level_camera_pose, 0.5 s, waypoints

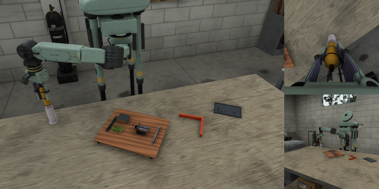R -492 604 844, 0 100 0, -91 0 40, 29. Base. Camera 779, -1 58 81, 100 1 0
R377651461500600500409500540029 B500500500

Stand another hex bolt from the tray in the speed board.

R377651461500600500409500540056
